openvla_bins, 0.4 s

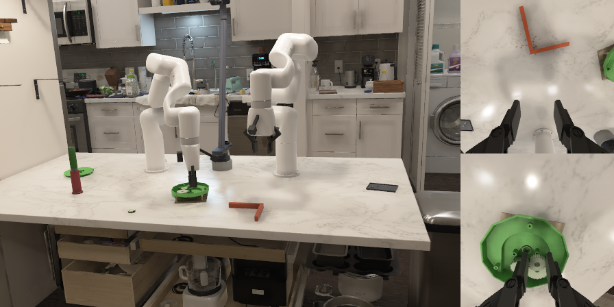R -150 106 1798, 5 97 23, 16 22 -96, 27. L 121 -25 1691, 5 97 24, -90 -6 43, 51. Camera 603, -5 -97 -24

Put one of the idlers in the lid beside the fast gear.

129 139 131 124 130 127 54 128 128 128 128 128 128 146
